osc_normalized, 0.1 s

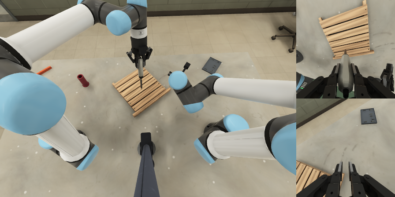R 376 -213 147, 56 -26 -79, -58 -80 -15, 15. L 406 11 264, -26 1 -96, 35 -93 -11, 27. Camera -97 -3 844, 45 -2 -89, -5 -100 0

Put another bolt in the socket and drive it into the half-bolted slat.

[0.071, -0.117, -0.003, 0.068, 0.050, -0.157, 0.77, -0.098, 0.140, -0.017, -0.012, -0.088, -0.007, 0.61]
